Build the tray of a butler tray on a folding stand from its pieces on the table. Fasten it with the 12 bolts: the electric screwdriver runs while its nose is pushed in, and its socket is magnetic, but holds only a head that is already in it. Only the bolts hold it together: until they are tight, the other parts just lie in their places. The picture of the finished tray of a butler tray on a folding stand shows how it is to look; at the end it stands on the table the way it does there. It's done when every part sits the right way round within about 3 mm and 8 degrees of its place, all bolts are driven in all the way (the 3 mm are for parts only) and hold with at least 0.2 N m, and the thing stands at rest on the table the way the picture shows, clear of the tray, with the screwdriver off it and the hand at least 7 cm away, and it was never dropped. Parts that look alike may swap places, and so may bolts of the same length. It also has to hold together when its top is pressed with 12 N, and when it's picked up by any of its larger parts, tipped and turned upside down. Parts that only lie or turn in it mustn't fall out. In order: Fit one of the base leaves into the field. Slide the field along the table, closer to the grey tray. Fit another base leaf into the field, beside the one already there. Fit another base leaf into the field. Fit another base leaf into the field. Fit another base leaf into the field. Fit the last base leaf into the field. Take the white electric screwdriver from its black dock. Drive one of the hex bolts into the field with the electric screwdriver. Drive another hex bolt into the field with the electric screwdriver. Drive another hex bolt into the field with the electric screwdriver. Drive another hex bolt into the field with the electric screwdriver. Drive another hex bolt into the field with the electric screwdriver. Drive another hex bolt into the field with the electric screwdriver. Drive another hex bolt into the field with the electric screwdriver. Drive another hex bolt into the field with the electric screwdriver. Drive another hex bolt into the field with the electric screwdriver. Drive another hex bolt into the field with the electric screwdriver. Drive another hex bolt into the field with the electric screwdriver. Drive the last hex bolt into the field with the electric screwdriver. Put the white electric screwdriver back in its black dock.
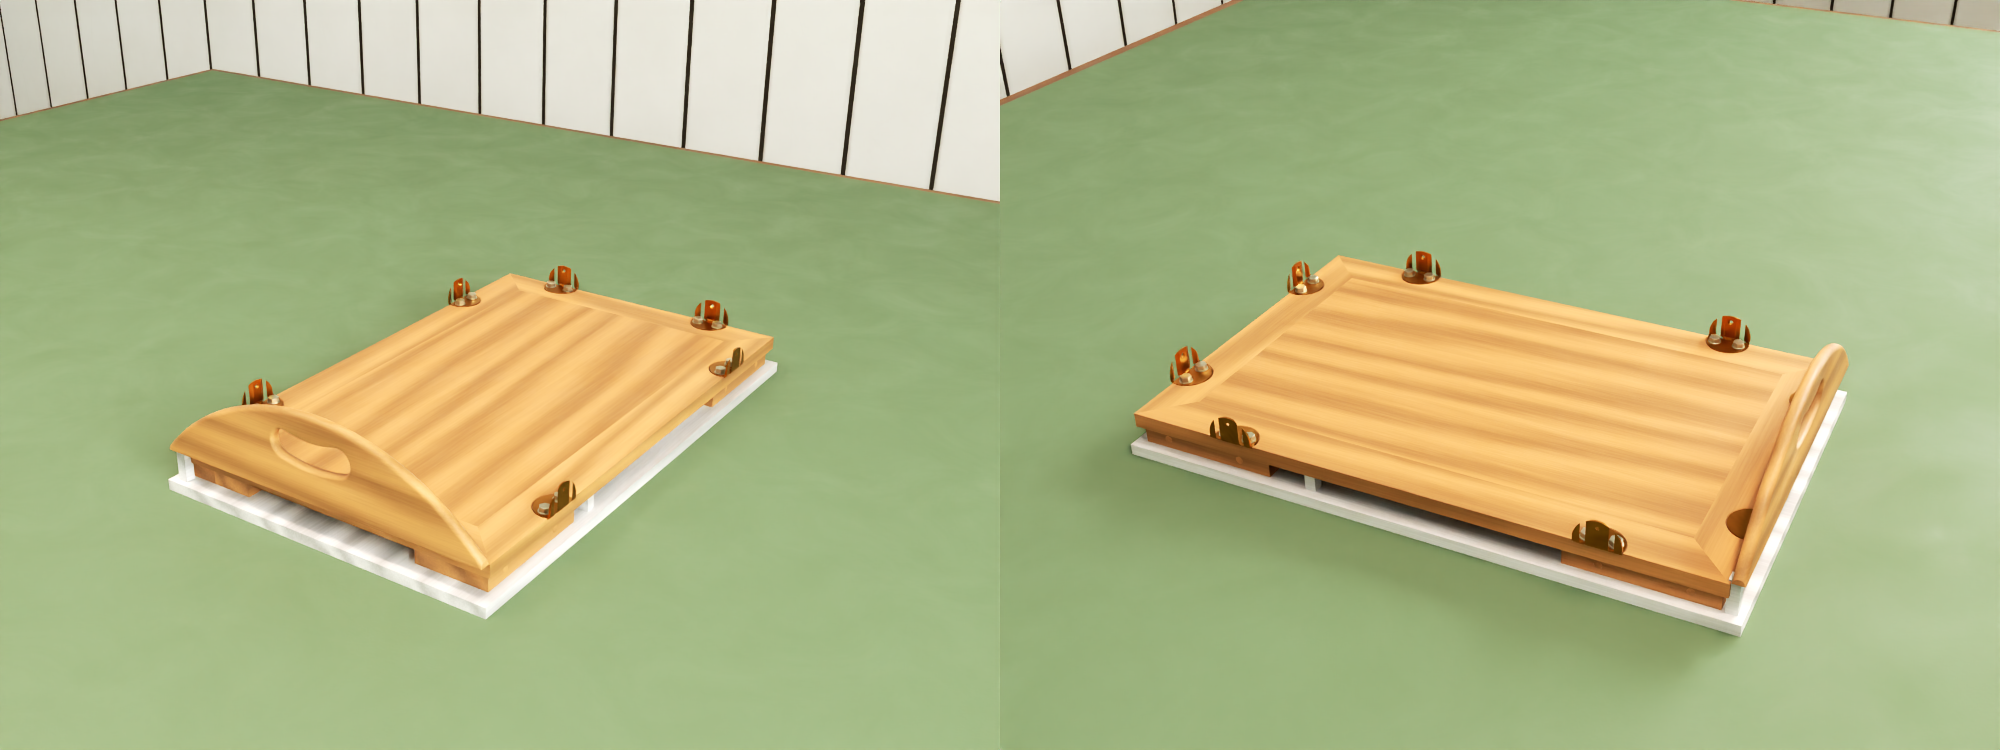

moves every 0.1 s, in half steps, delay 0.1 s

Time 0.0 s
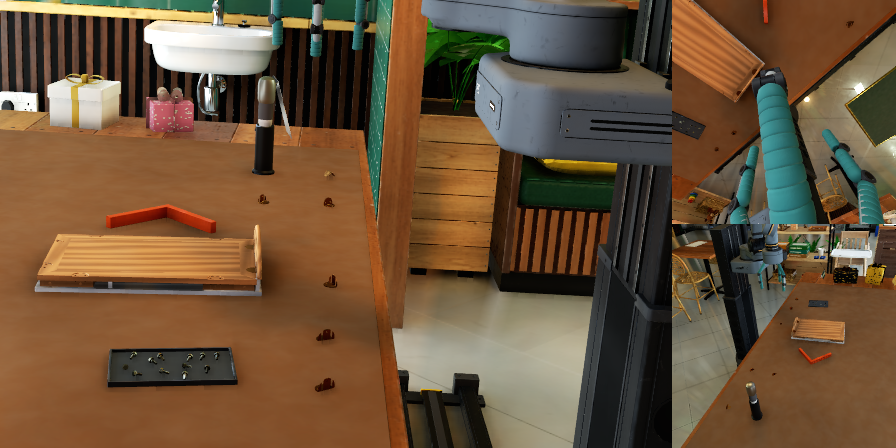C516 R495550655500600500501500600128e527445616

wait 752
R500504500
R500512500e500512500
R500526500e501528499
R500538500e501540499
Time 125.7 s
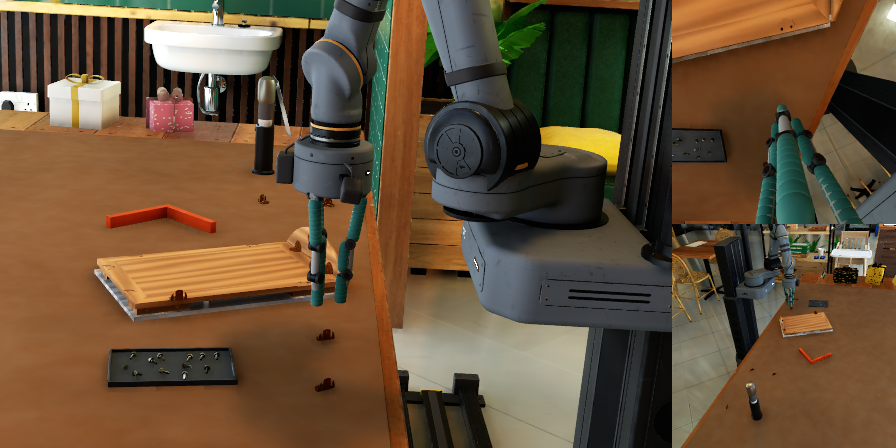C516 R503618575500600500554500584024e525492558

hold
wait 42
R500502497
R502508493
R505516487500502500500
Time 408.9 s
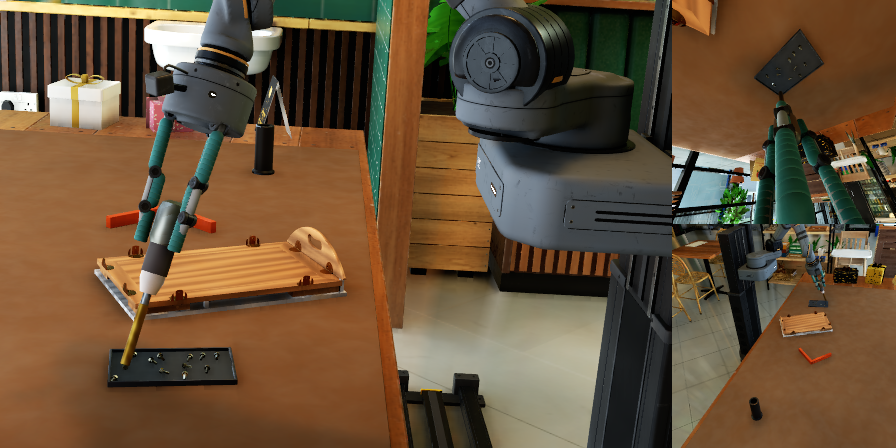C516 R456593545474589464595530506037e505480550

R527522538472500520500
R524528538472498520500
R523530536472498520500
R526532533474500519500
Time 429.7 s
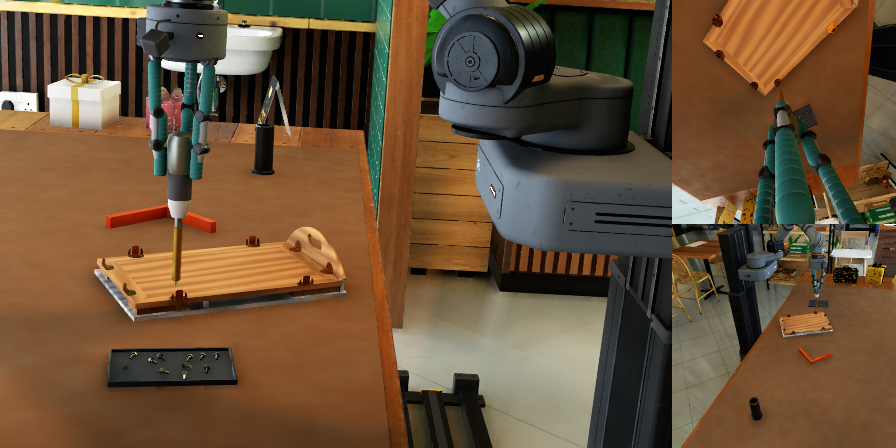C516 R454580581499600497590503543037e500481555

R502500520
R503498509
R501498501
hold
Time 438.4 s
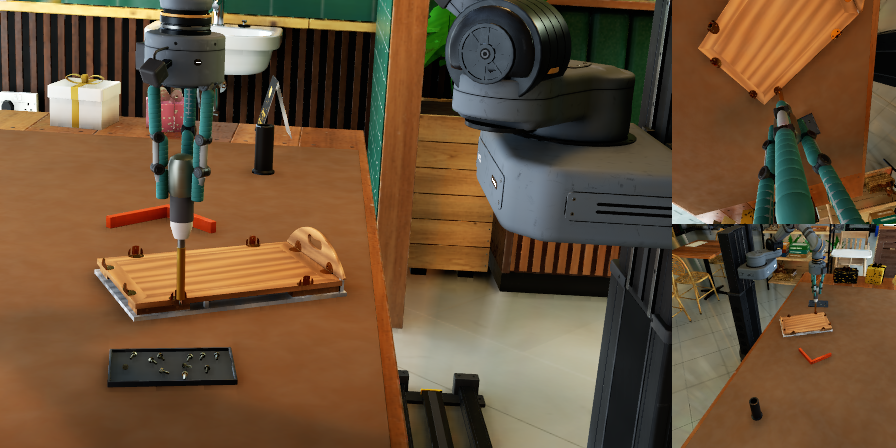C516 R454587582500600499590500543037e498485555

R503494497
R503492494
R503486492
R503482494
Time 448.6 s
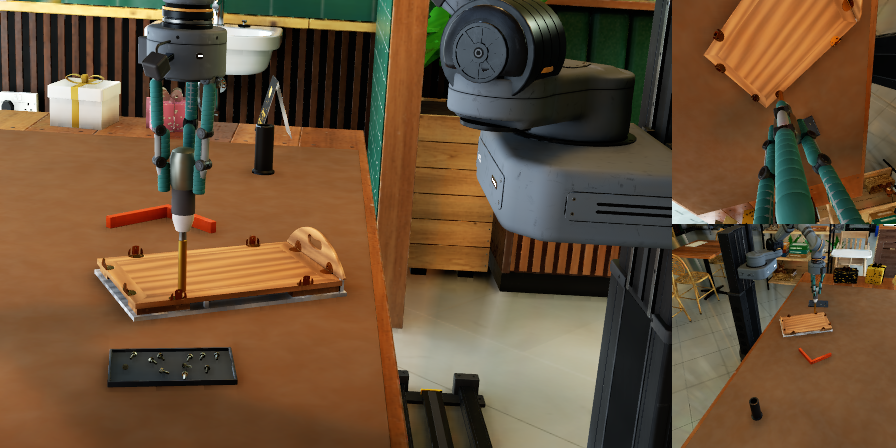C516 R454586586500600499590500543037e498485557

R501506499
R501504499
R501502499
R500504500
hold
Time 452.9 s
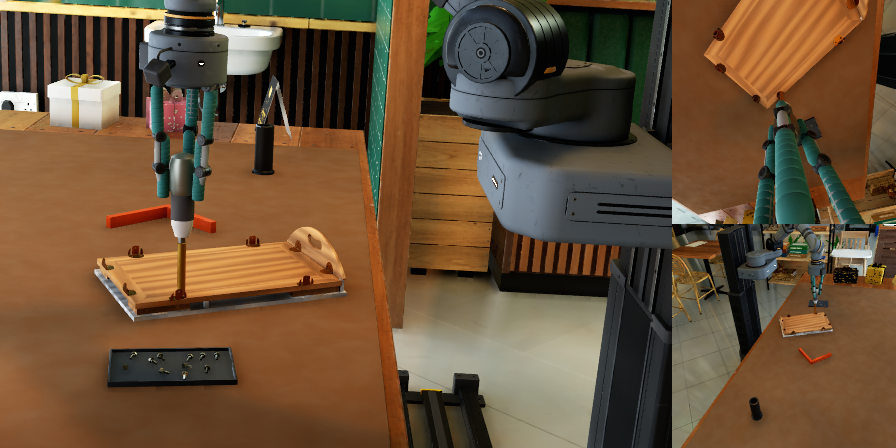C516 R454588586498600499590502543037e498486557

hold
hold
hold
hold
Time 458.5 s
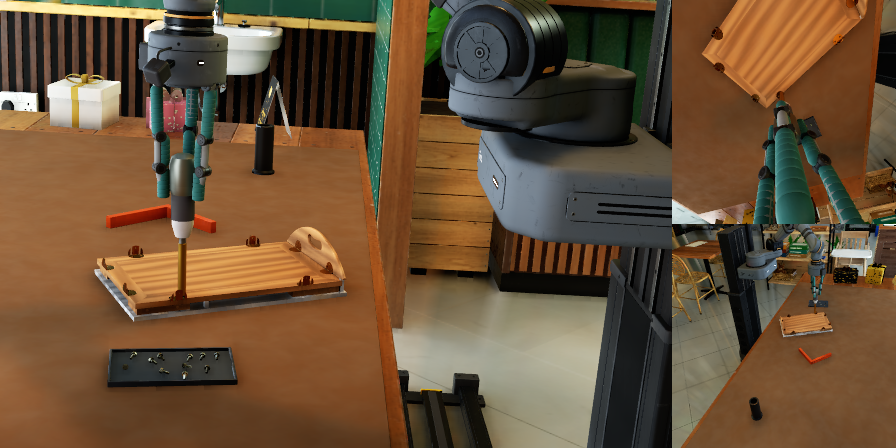C516 R454588586499600498590502543037e497486558

hold
hold
hold
hold
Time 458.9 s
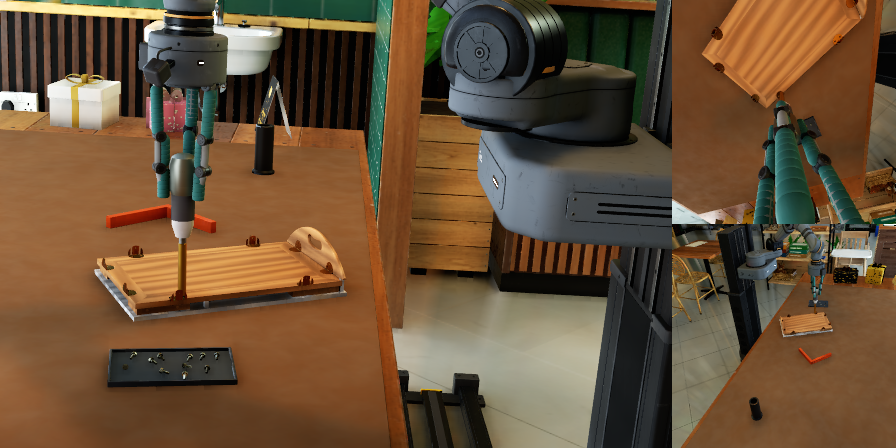C516 R454588586499600498590502543037e497486558

hold
hold
hold
hold
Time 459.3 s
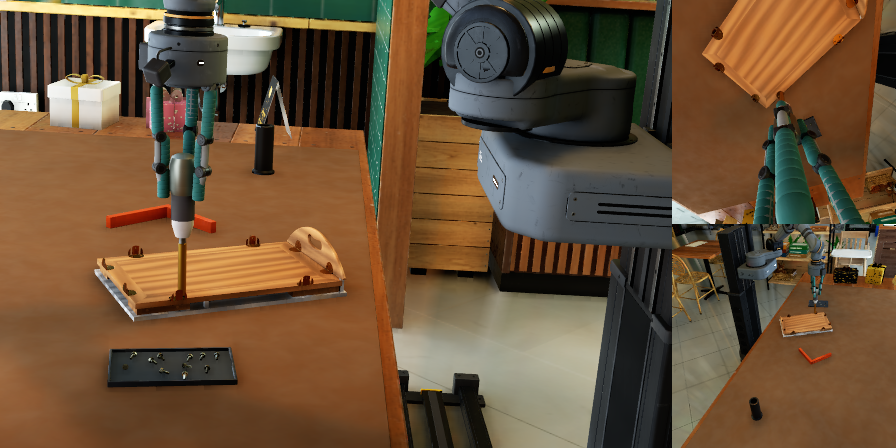C516 R454588586499600498590502543037e498486558

hold
hold
hold
hold
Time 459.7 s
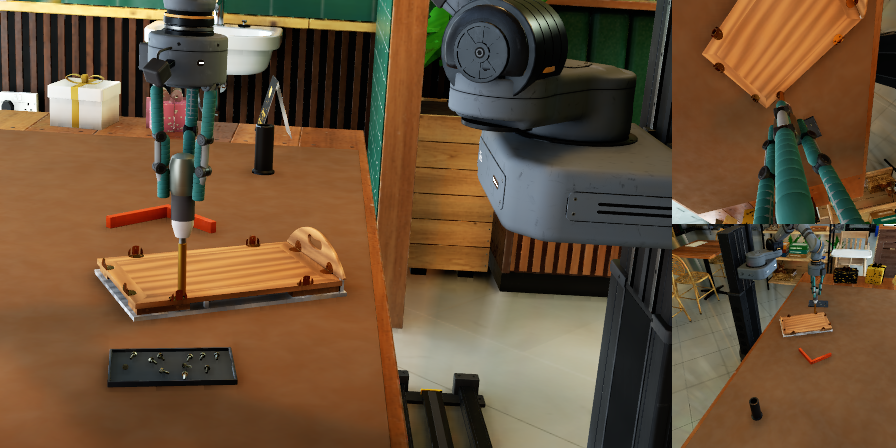C516 R454588586499600498590502543037e498486558

hold
hold
hold
hold
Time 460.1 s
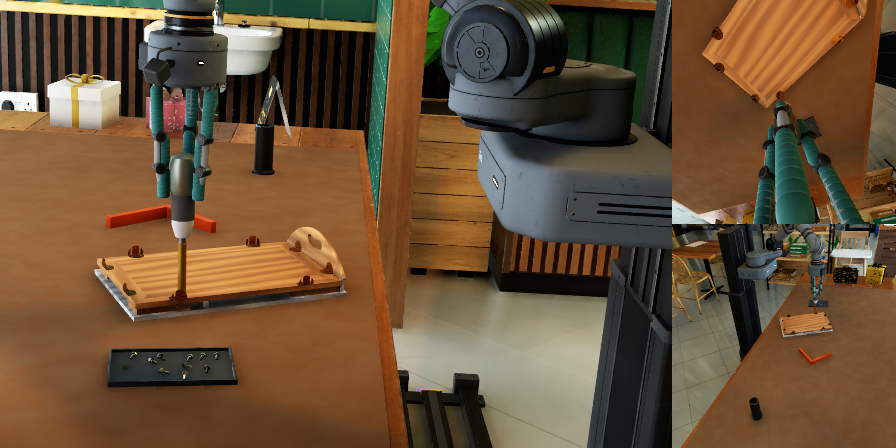C516 R454588586499600498590502543037e497486558

hold
hold
hold
hold
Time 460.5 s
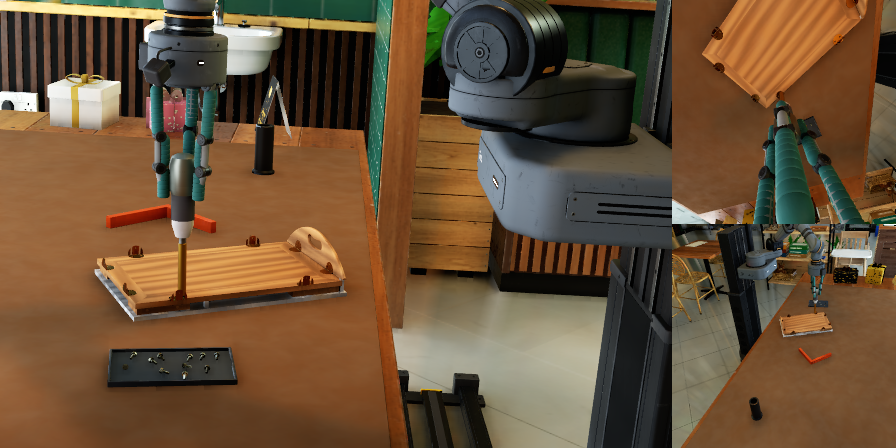C516 R454588586499600498590502543037e497486558

hold
hold
hold
hold
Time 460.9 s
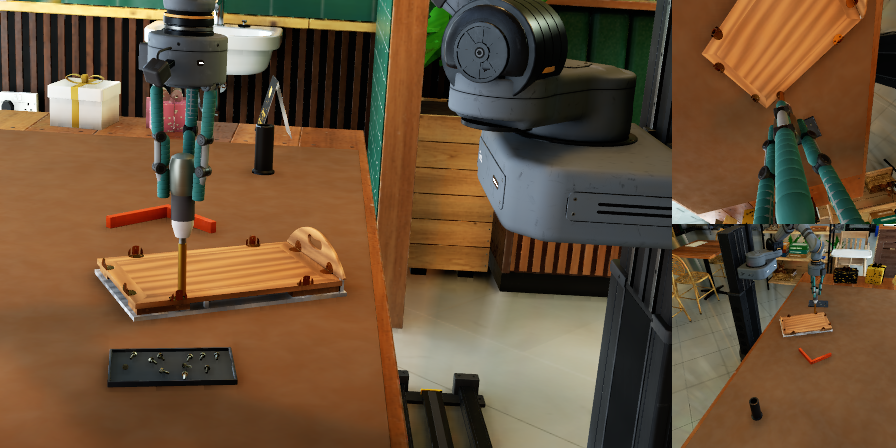C516 R454588586499600498590502543037e497486558

hold
hold
hold
hold
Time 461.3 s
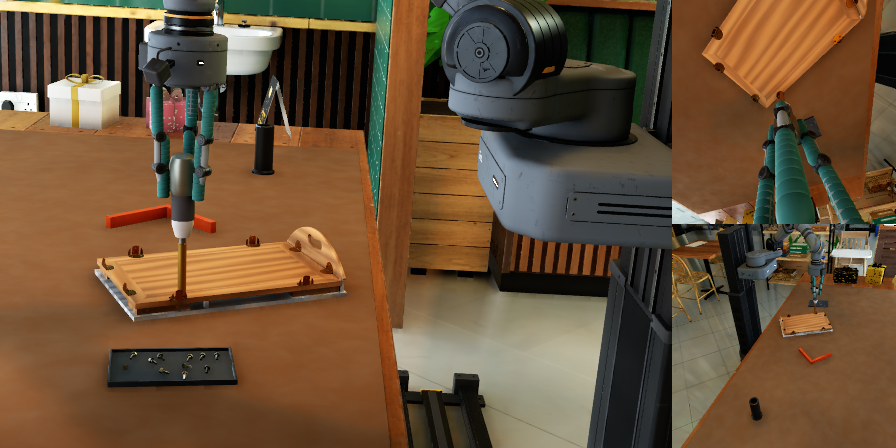C516 R454588586499600498590502543037e497486558

hold
hold
hold
hold
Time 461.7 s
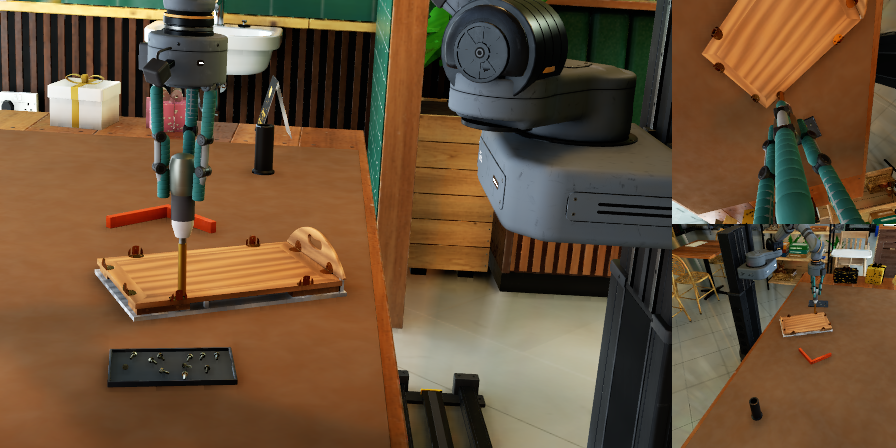C516 R454588586499600498590502543037e497486558

hold
hold
hold
hold
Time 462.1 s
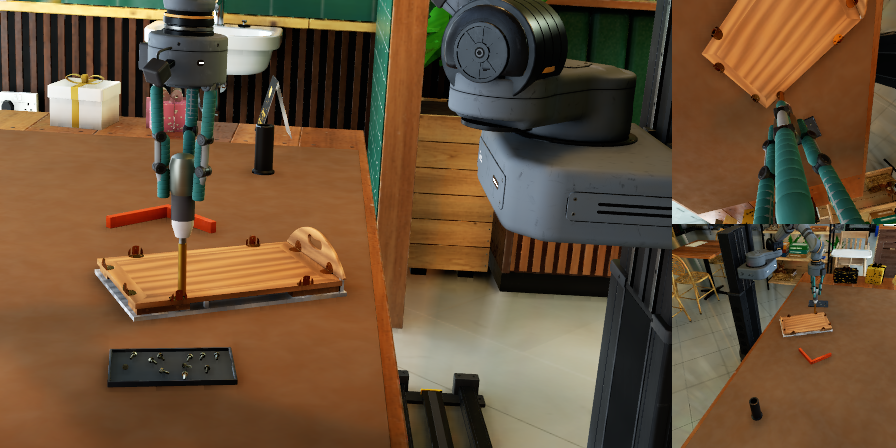C516 R454588586499600498590502543037e497486558

hold
hold
hold
hold
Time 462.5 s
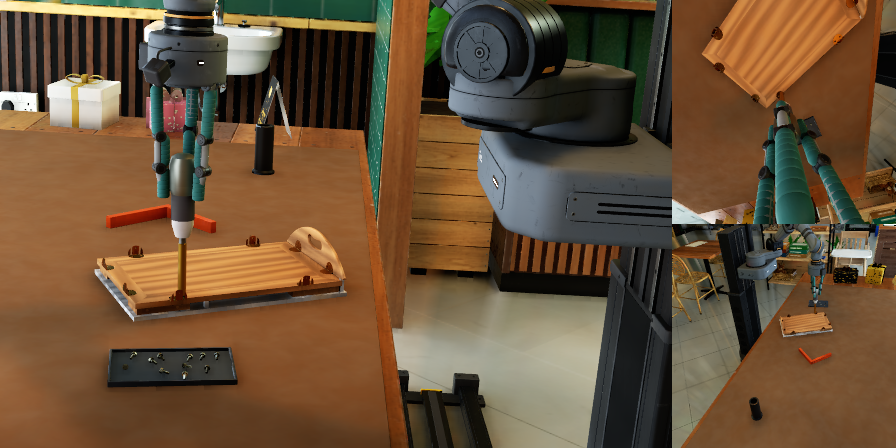C516 R454588586499600498590502543037e497486558

hold
hold
hold
hold
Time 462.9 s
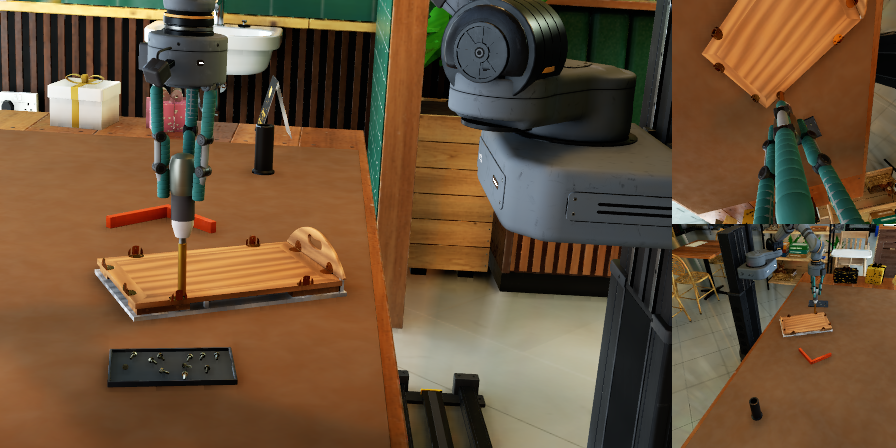C516 R454588586499600498590502543037e497486558

hold
hold
hold
hold
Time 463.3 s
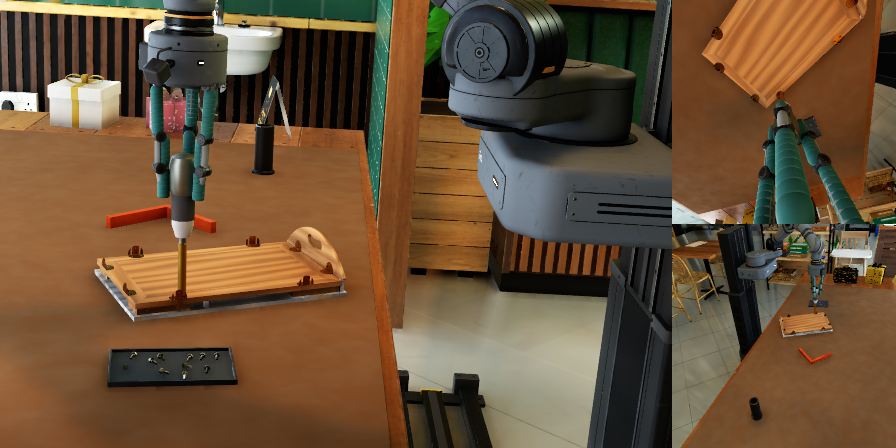C516 R454588586499600498590502543037e497486558

hold
hold
hold
hold
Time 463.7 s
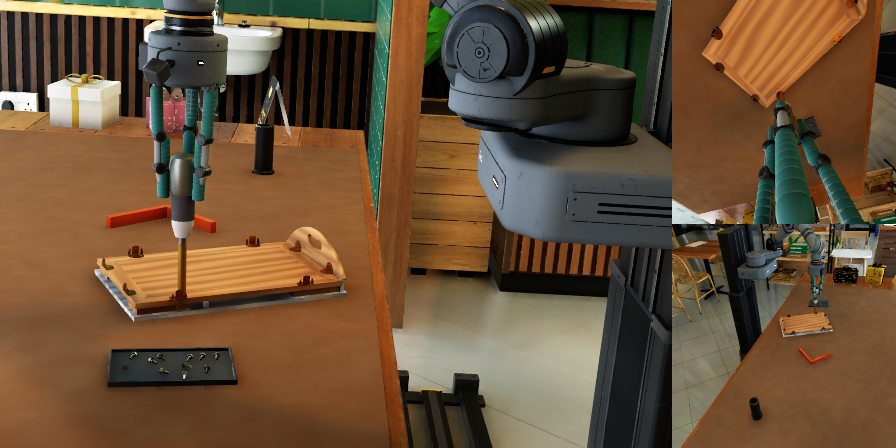C516 R454588586499600498590502543037e497486558

hold
hold
hold
hold
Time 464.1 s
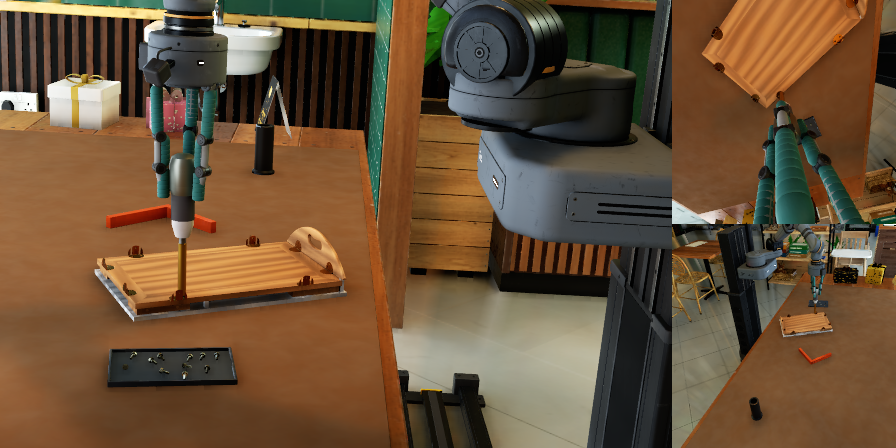C516 R454588586499600498590502543037e497486558

hold
hold
hold
hold
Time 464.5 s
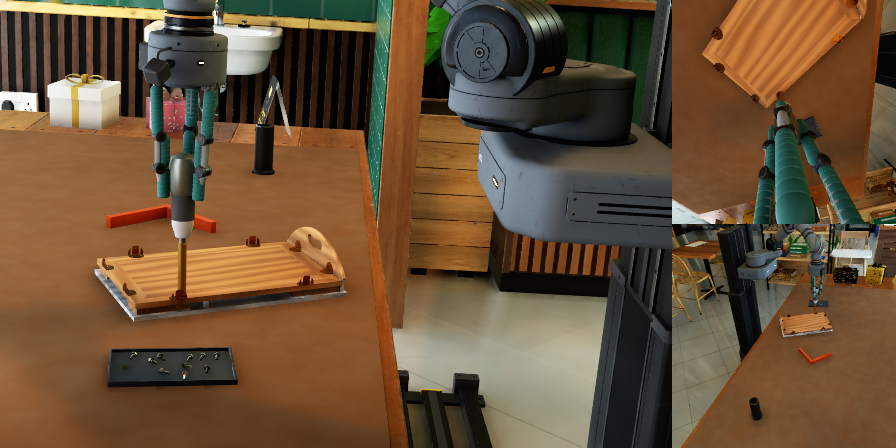C516 R454588586499600498590502543037e497486558

hold
hold
hold
hold
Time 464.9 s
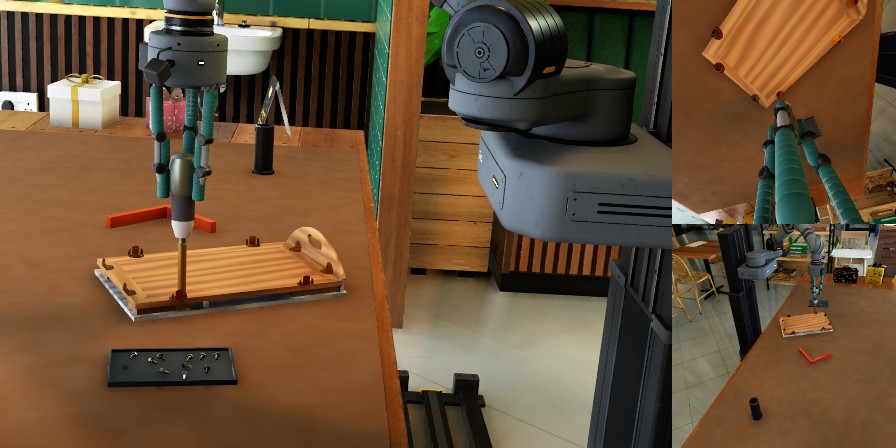C516 R454588586499600498590502543037e498486558

hold
hold
hold
hold
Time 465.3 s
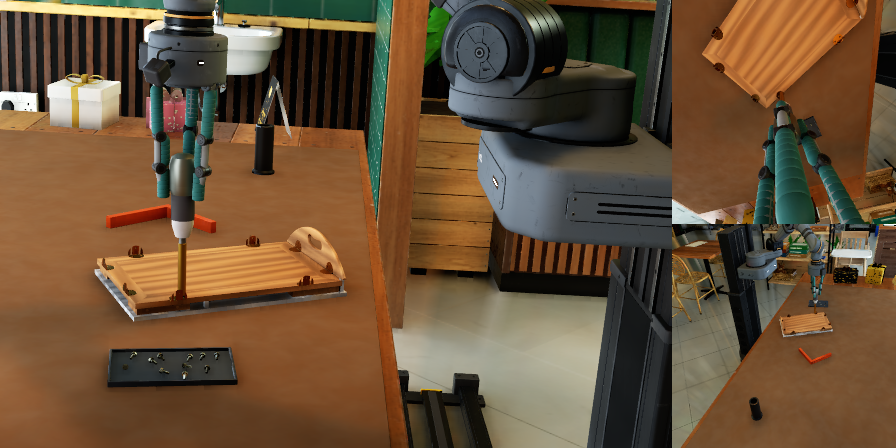C516 R454588586499600498590502543037e497486558

hold
hold
hold
hold
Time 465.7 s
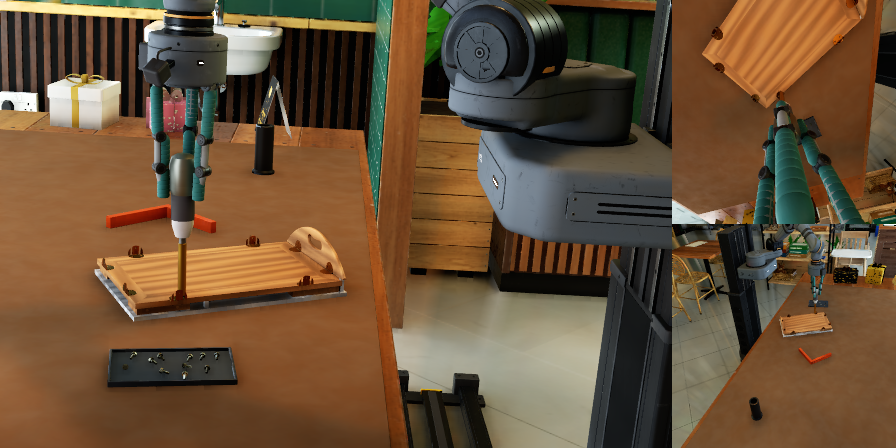C516 R454588586499600498590502543037e497486558

hold
hold
hold
hold
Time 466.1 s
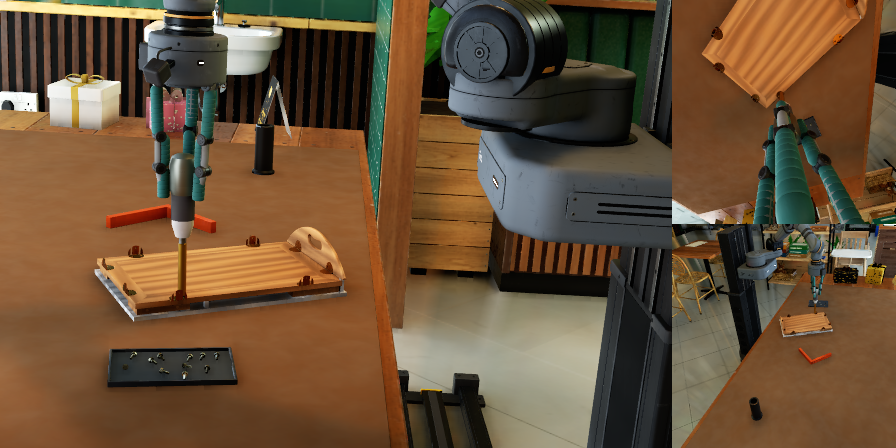C516 R454588586499600498590502543037e497486558

hold
hold
hold
hold
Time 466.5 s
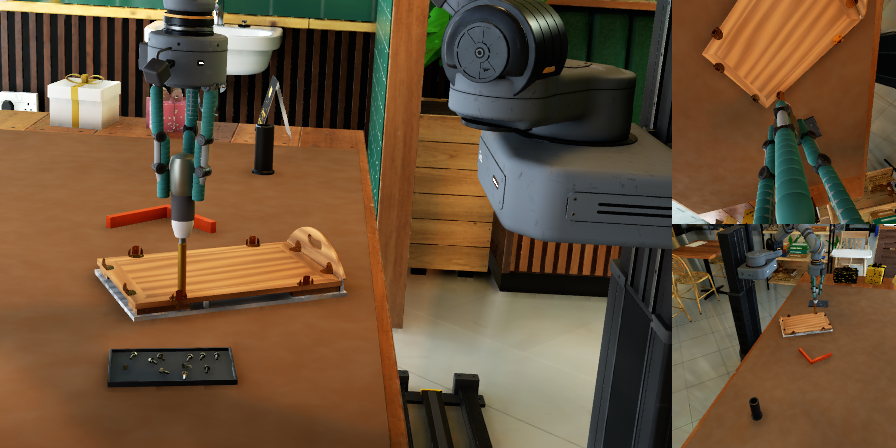C516 R454588586499600498590502543037e498486558

hold
hold
R501512501503500497500
hold
